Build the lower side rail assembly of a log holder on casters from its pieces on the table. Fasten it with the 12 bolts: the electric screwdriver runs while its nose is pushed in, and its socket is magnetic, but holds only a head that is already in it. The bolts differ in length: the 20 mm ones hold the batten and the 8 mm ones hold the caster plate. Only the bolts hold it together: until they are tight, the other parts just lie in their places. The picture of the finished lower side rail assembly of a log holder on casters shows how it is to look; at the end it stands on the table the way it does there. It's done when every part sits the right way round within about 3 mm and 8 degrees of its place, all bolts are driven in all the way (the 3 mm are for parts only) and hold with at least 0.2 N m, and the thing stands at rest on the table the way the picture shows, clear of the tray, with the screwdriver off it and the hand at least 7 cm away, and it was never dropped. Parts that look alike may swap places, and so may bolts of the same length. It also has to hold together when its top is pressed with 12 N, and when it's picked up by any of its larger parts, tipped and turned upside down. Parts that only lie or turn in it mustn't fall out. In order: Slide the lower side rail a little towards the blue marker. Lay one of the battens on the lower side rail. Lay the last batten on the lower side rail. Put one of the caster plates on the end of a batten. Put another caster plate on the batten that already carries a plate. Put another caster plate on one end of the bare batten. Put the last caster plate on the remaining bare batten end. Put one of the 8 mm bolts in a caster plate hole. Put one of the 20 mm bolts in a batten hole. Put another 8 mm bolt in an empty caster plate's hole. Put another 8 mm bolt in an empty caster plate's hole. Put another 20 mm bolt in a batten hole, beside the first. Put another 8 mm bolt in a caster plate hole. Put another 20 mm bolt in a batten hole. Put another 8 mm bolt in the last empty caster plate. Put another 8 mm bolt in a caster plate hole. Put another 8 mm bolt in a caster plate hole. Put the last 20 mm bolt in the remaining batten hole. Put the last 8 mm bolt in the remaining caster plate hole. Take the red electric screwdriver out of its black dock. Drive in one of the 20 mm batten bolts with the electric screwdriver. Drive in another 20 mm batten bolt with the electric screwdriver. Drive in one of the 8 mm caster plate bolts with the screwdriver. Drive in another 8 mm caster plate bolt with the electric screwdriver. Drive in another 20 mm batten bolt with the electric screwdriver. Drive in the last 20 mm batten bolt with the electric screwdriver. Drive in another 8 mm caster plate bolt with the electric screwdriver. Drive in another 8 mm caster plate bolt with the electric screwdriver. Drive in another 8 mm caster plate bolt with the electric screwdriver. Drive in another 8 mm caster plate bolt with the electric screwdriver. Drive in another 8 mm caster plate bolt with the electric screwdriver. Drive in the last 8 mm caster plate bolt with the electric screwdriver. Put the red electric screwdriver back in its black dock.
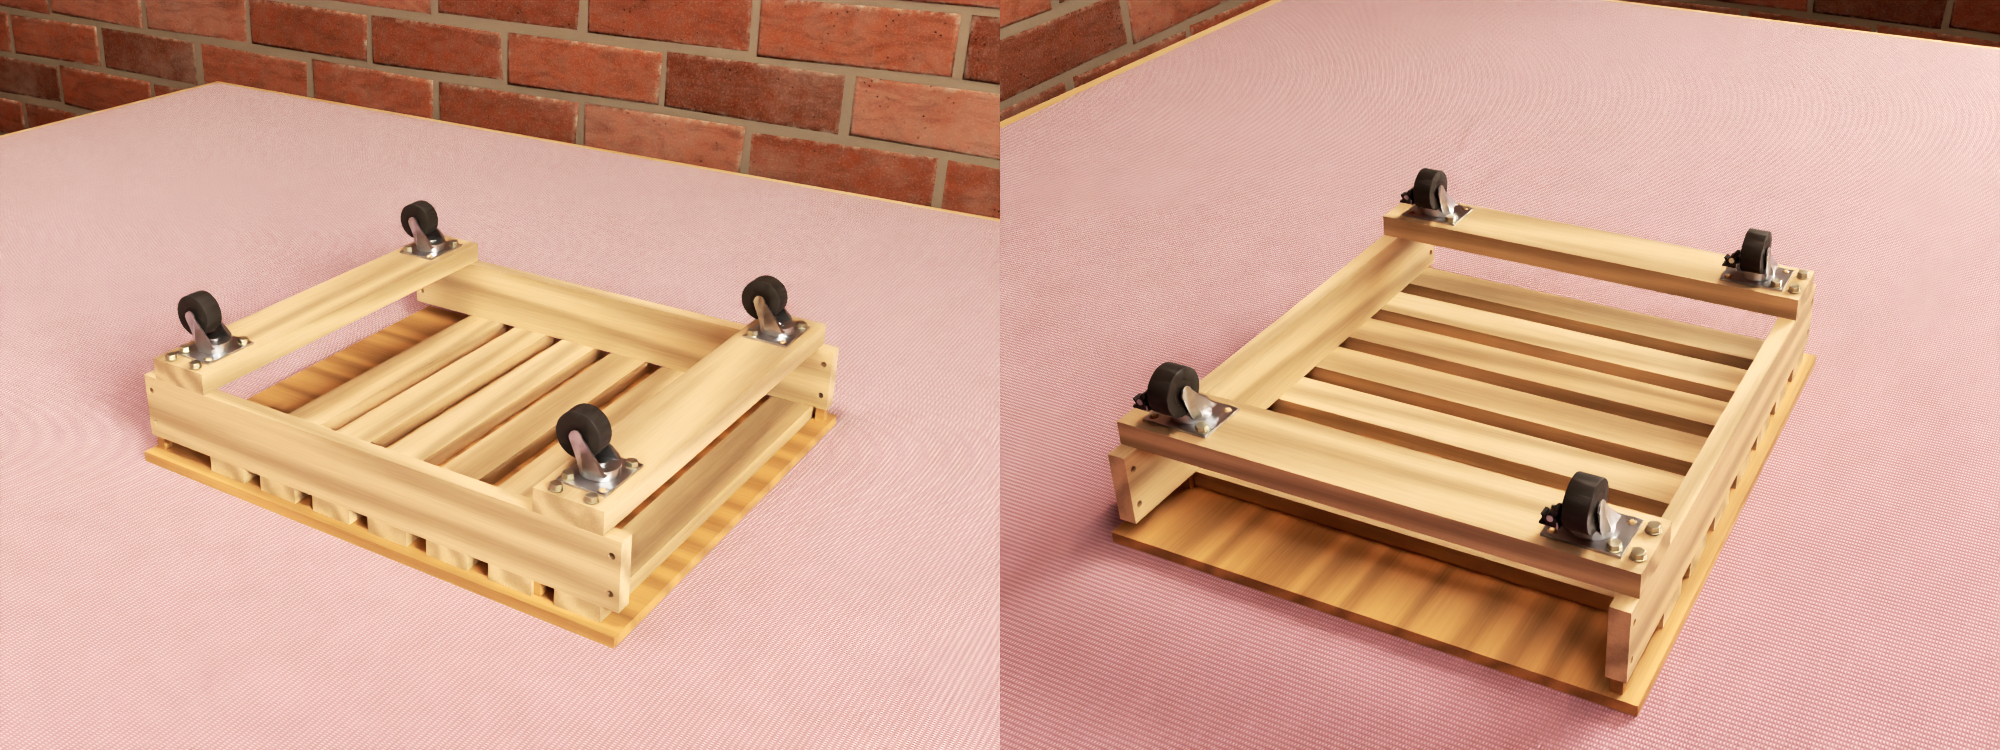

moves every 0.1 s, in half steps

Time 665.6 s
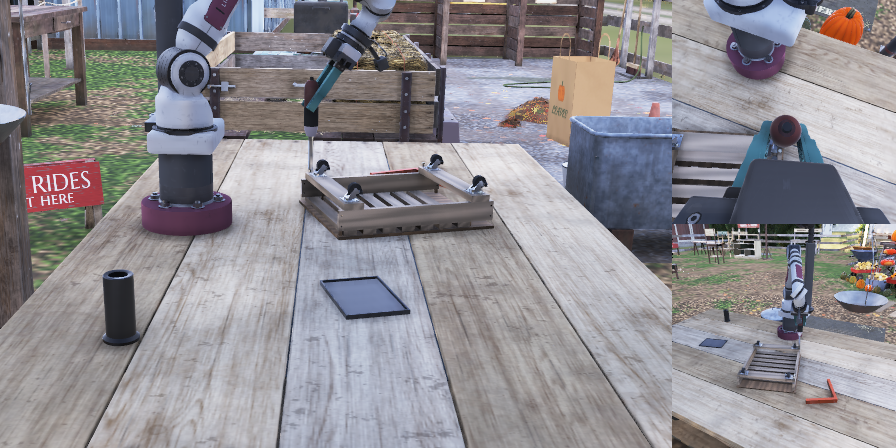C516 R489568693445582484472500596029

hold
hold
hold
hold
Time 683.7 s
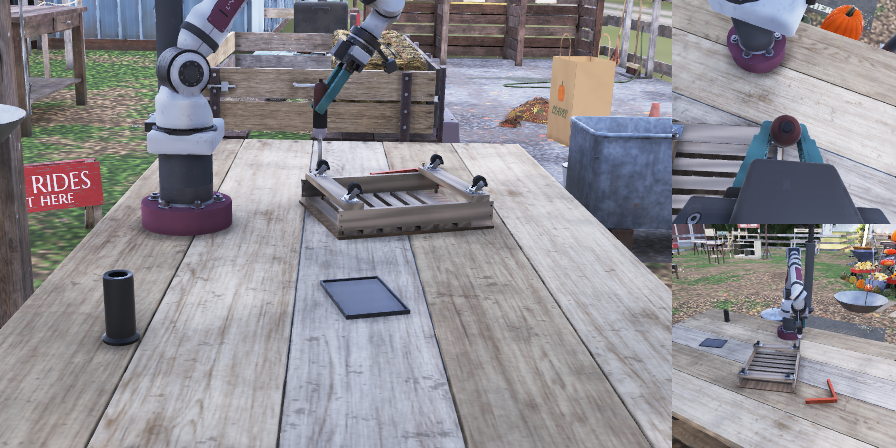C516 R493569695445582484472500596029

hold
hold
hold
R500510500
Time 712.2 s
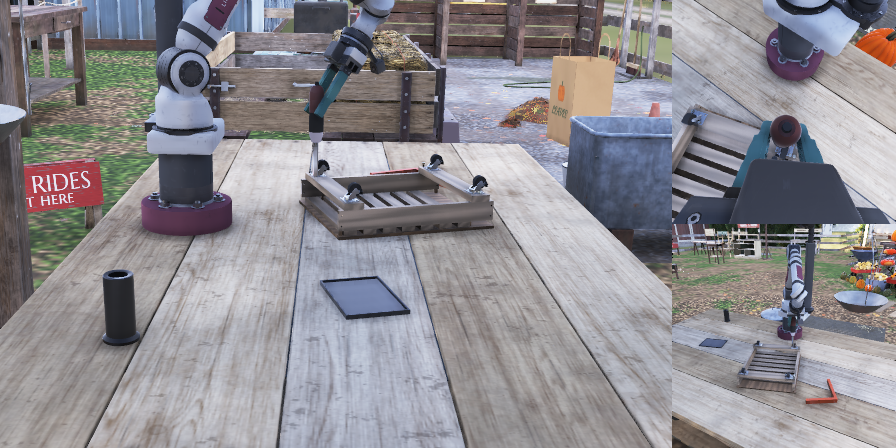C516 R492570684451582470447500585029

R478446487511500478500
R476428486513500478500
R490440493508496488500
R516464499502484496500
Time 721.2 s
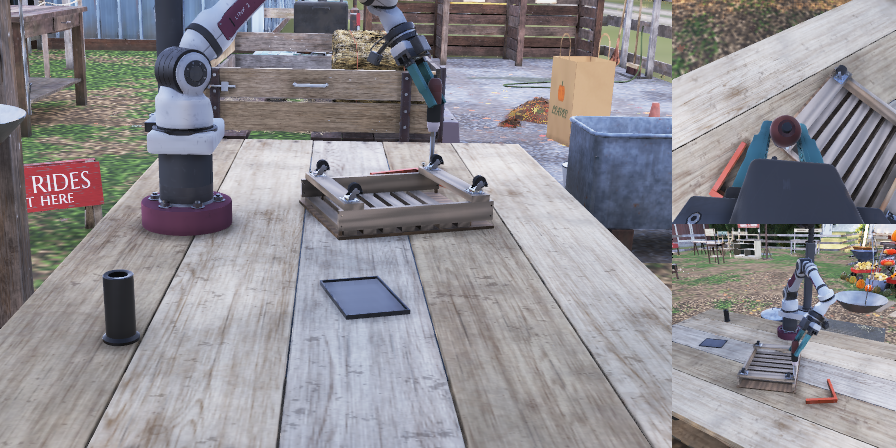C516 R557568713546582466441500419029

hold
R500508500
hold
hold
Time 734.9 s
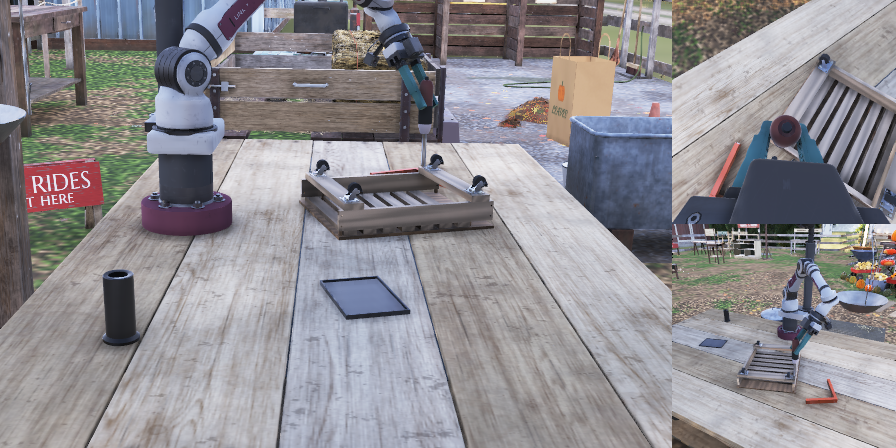C516 R552569712542582460431500428029

R500508500
hold
hold
hold
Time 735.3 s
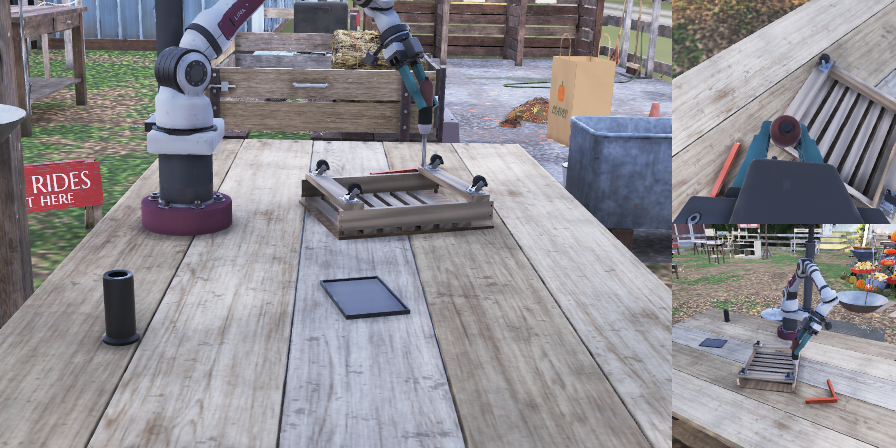C516 R552569712542582460431500428029

R501508498
hold
hold
hold
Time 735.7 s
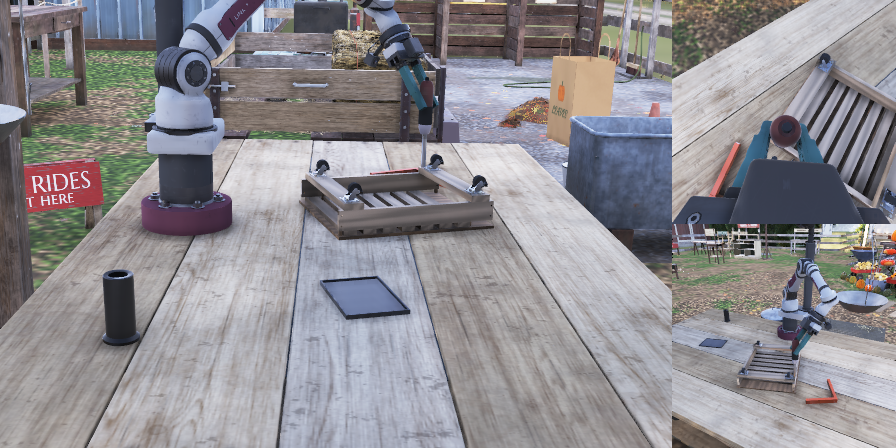C516 R553569711542582460431500428029

hold
hold
hold
hold
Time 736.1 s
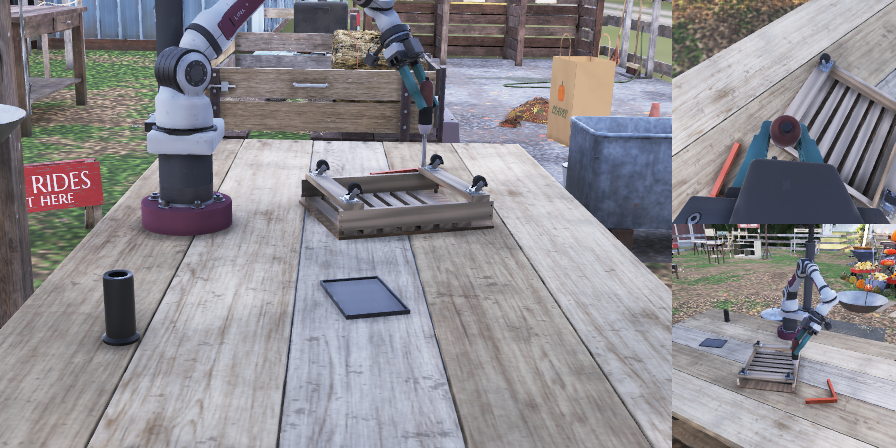C516 R553569711542582460431500428029

hold
hold
hold
hold
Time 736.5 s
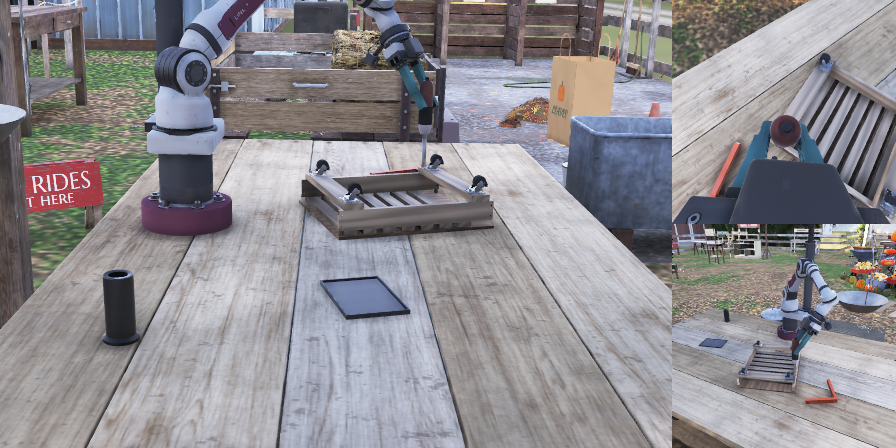C516 R553569711542582460431500428029

hold
hold
hold
hold
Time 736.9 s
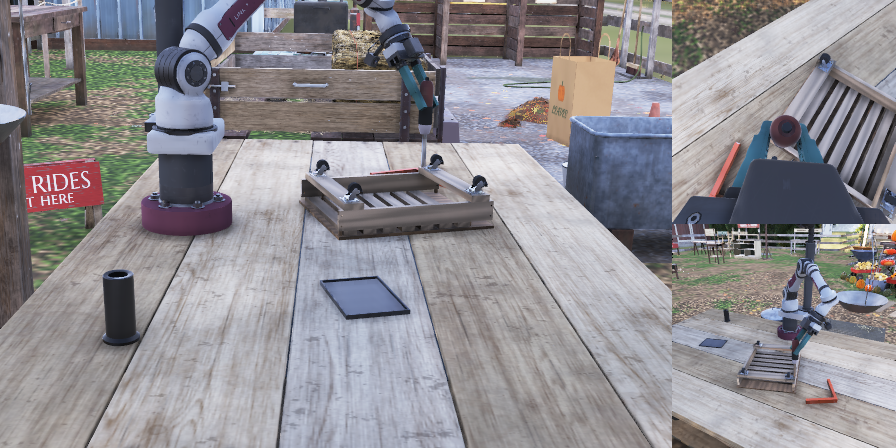C516 R553569711542582460431500428029

hold
hold
hold
hold
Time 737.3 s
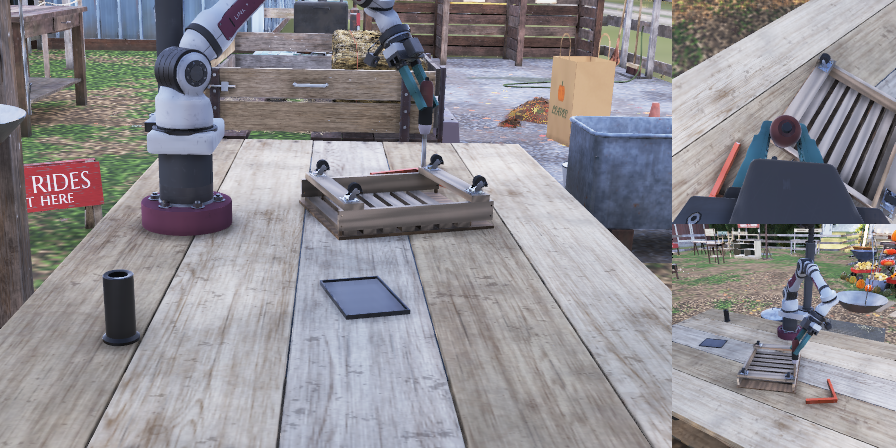C516 R553569711542582460431500428029

hold
hold
hold
hold
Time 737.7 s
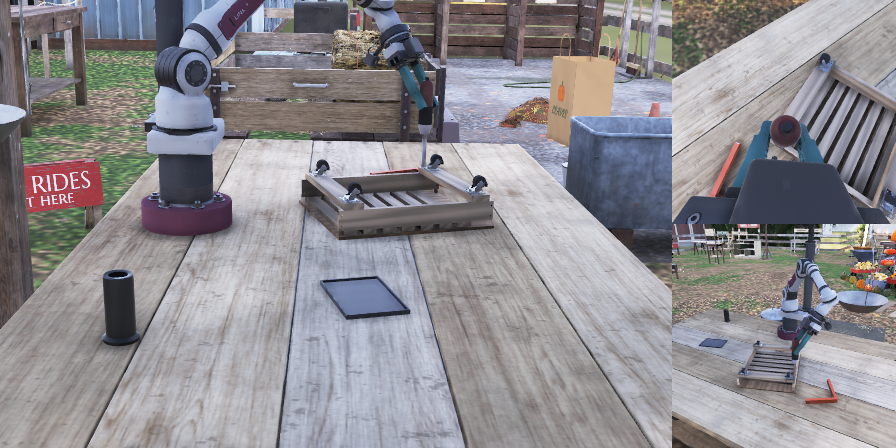C516 R553569711542582460431500428029

hold
hold
hold
hold
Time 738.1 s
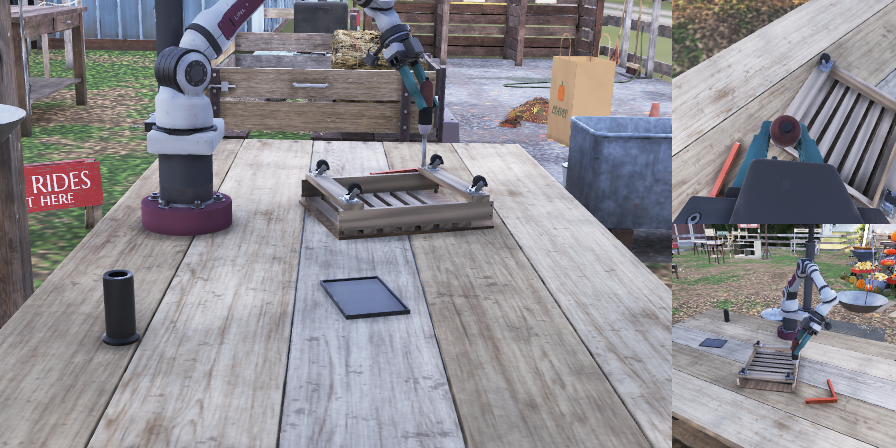C516 R553569711542582460431500428029

hold
hold
hold
hold
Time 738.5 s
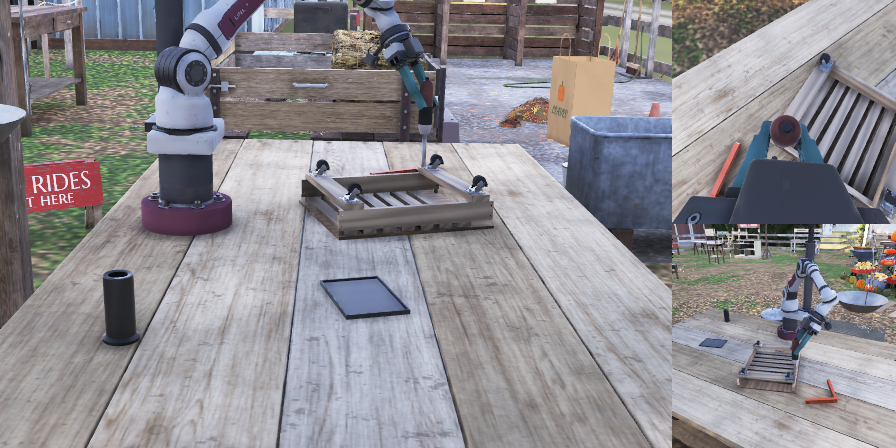C516 R553569711542582460431500428029

hold
hold
hold
hold
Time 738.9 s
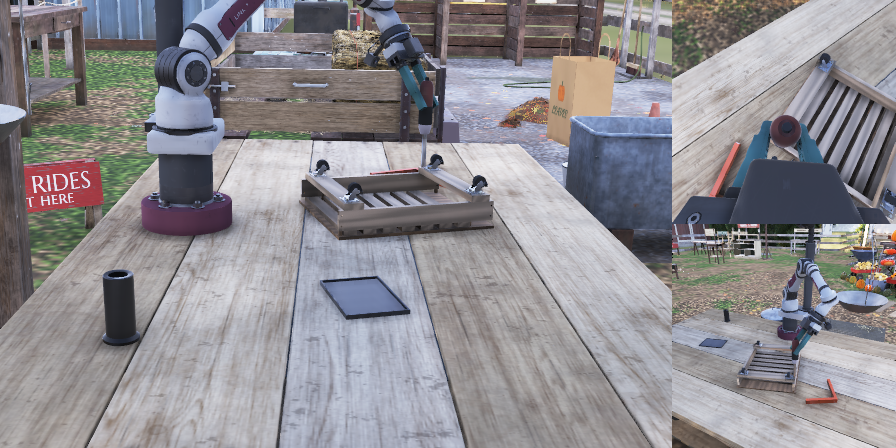C516 R553569711542582460431500428029

hold
hold
hold
hold
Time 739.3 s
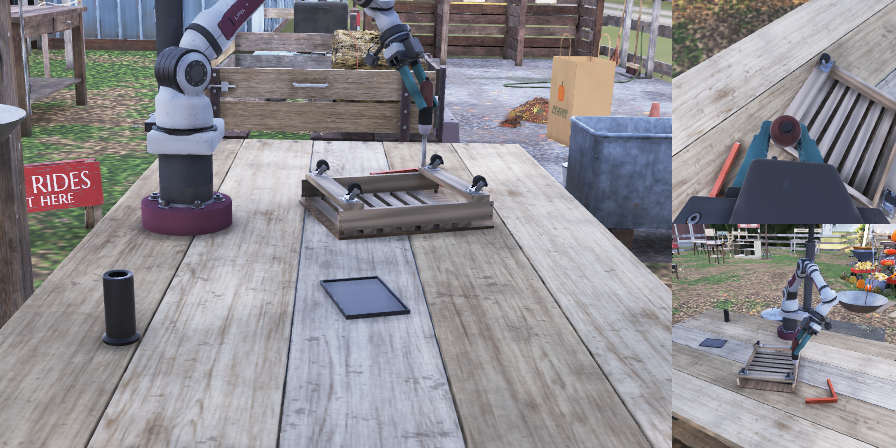C516 R553569711542582460431500428029

hold
hold
R495480497504502497500
R488440492509500491500
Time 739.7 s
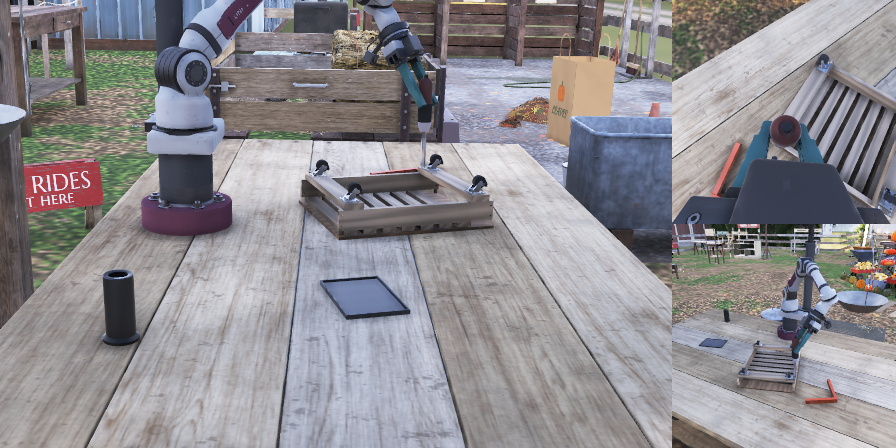C516 R552566711543582462431503428029

R493434492507498490500
R504466495501494498500
R521496499496488505500
R532508502492482507500
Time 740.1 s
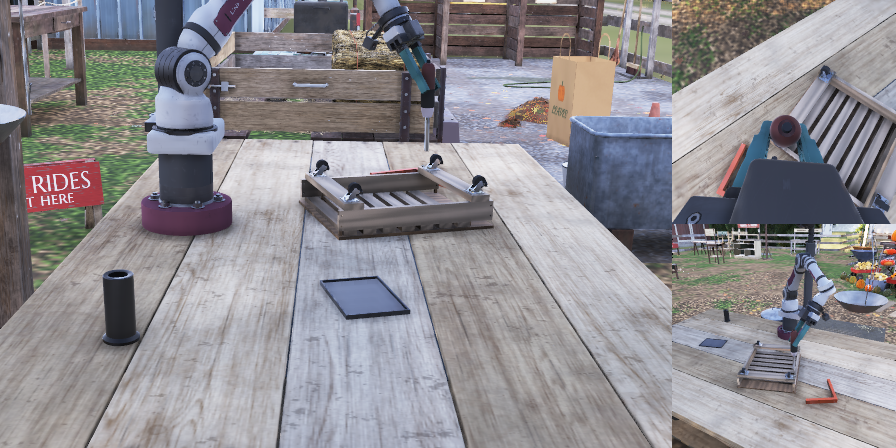C516 R553560710546582465434504425029

R530512506493484505500
R520516505496488503500
R509512504
hold
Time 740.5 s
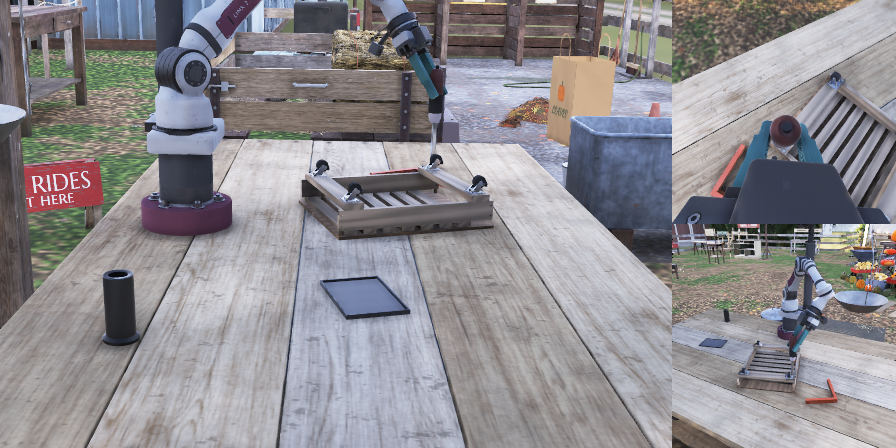C516 R558563711546582466441500419029

R500500500
hold
hold
hold
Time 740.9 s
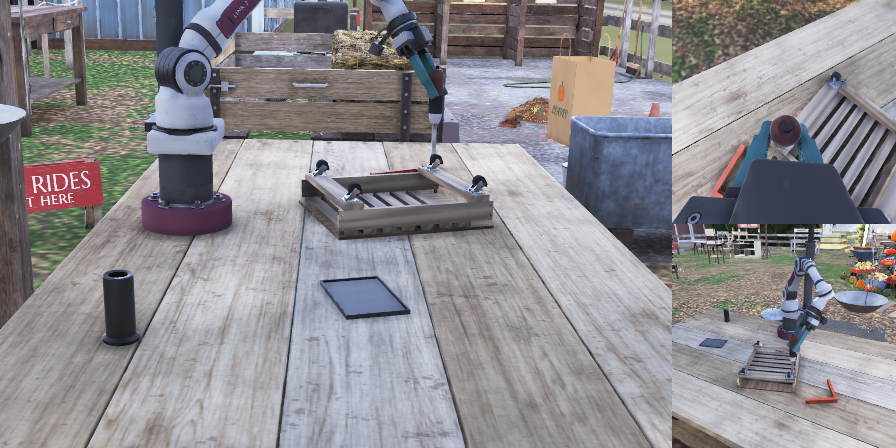C516 R558563711546582466441500419029

hold
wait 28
R498504499
R496510498
R496514498
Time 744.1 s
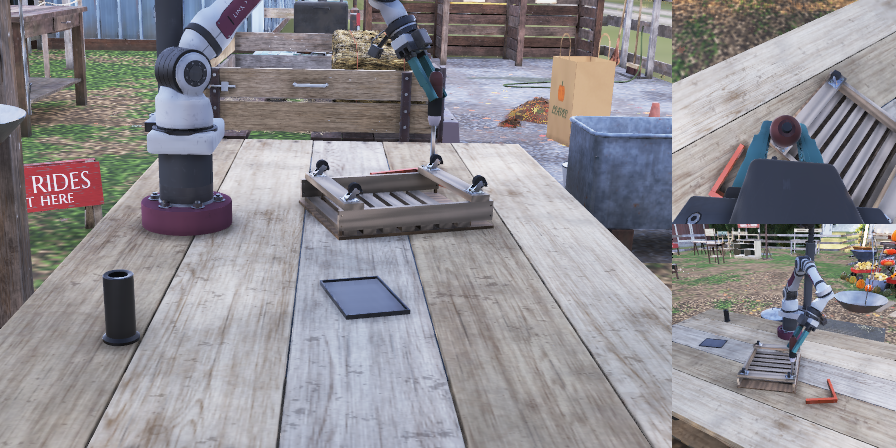C516 R557565711546582466441500419029

R500512500
R500510500
R501506498
R501504498
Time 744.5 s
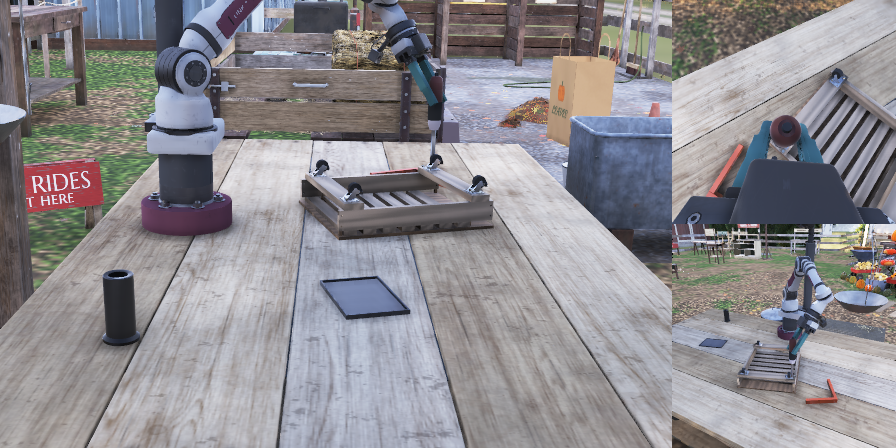C516 R558567711546582466441500419029

R503502499
hold
hold
R502500501
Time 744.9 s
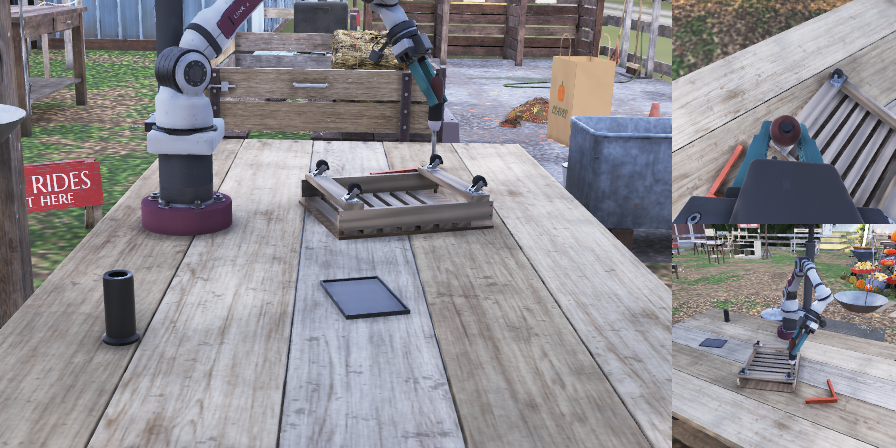C516 R558567711546582466441500419029

R504500502
R504500502
R506500501
hold
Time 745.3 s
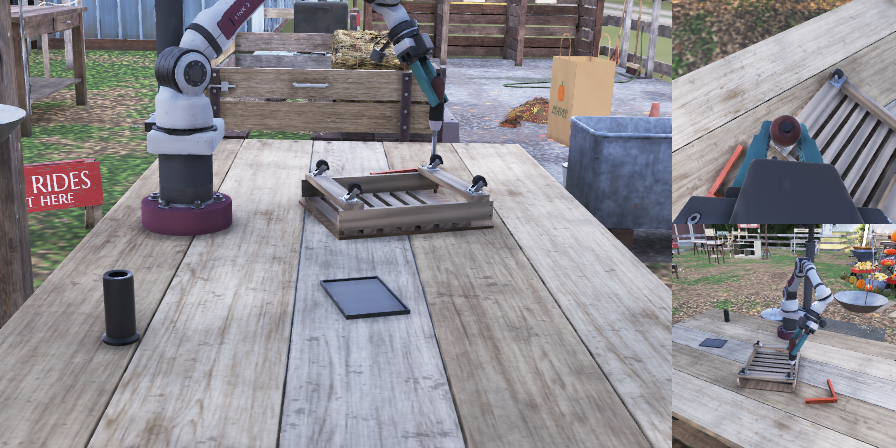C516 R558567711545582466441499419029

hold
R500500500
hold
R498502499
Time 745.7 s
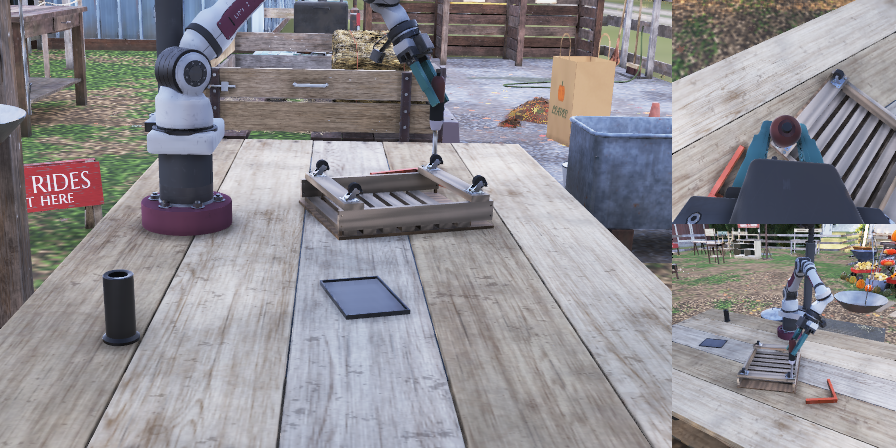C516 R558567711546582466441500419029

R498502499
R497502501
hold
hold
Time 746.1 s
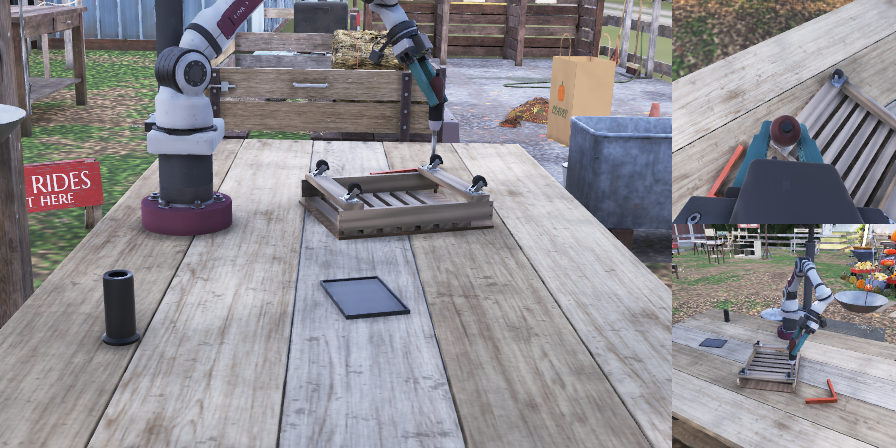C516 R558567711546582466441499419029

hold
R500506500
R500508500
R500510500
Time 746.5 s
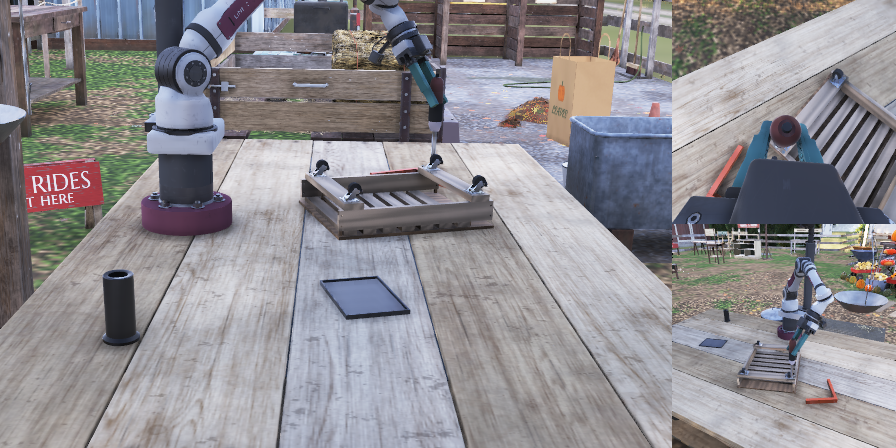C516 R558568711546582466441499419029

R500512500
hold
hold
hold
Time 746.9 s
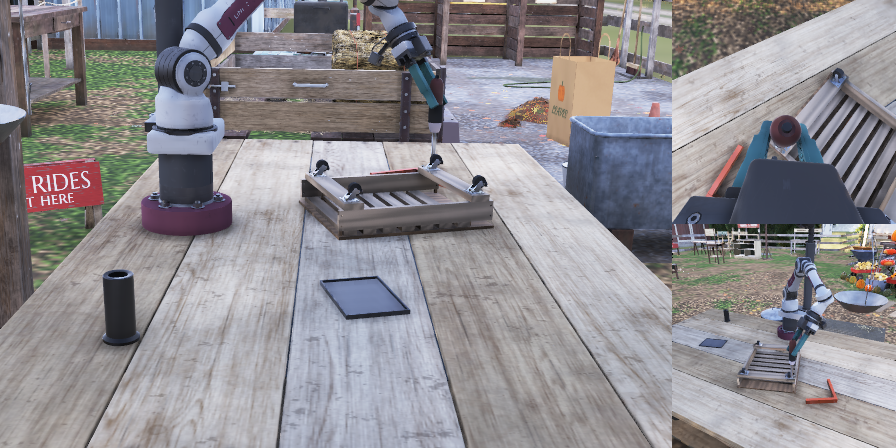C516 R558568711547581465441499419029

hold
hold
hold
R501502498
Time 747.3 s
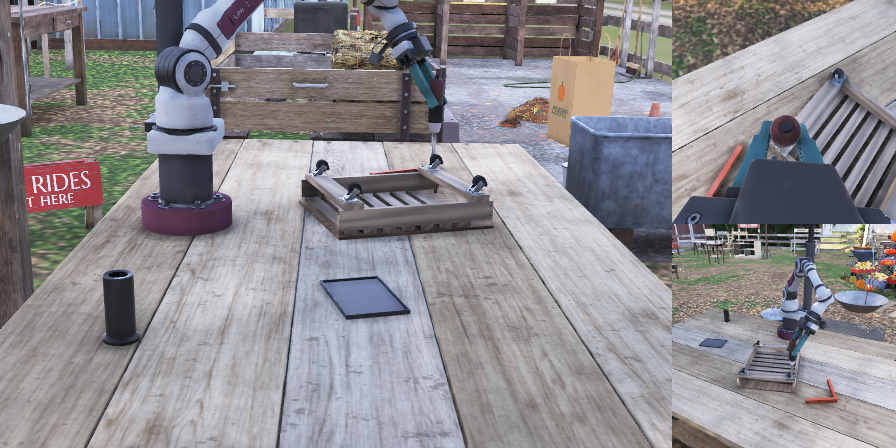C516 R558568711547581466441499419029

R501496498
R501490498
R500484500
R502482501
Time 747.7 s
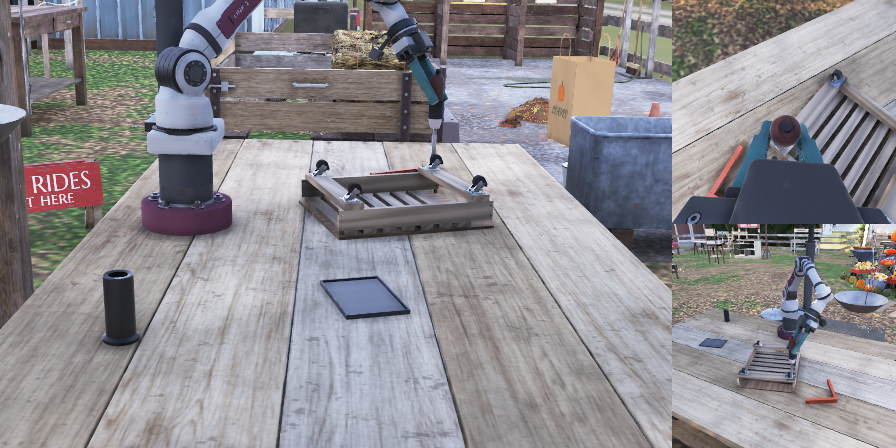C516 R558566710546582466441500419029

R502484501
hold
R500494500
hold
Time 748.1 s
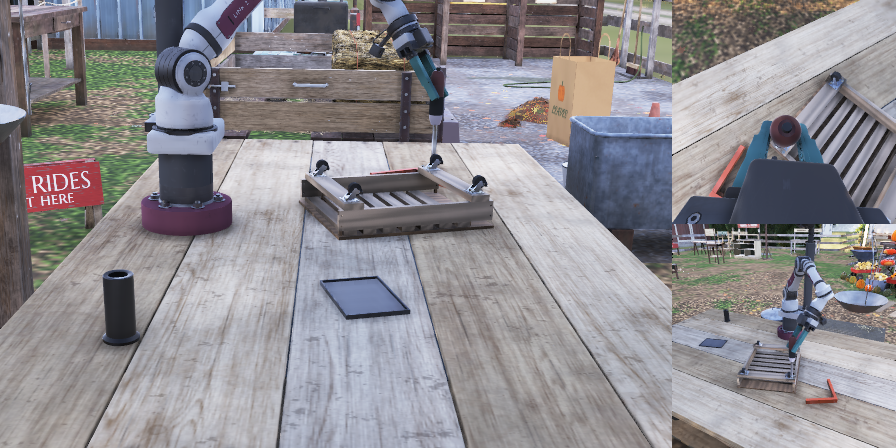C516 R558564711546582466441500419029

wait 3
R500496500
R497492501
hold
hold
